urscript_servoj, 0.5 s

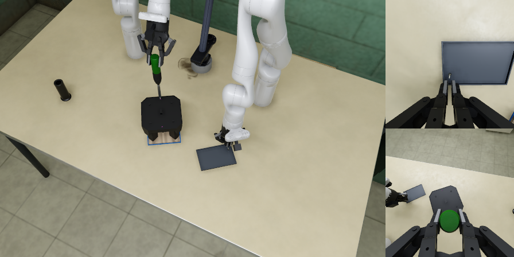R joints 23 -2 -41 107 29 56 115, 337 -32 1117, 52 12 -85, 21 -98 -1, 31. L joints 17 29 12 133 -18 20 -27, 360 287 808, 0 0 -100, 62 -79 0, 6. Camera 1017 433 1987, -47 -22 -85, -43 90 1
servoj([0.3965, -0.0264, -0.7173, 1.8740, 0.5018, 0.9744, 2.0104]) # right
rq_move(164) # right
servoj([0.2886, 0.5038, 0.2028, 2.3213, -0.3147, 0.3407, -0.4769]) # left
rq_move(236) # left

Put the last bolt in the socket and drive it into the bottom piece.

servoj([0.3967, -0.0275, -0.7172, 1.8719, 0.5008, 0.9766, 2.0116]) # right
rq_move(255) # right
servoj([0.2775, 0.5209, 0.1891, 2.3260, -0.3224, 0.3154, -0.4677]) # left
rq_move(231) # left
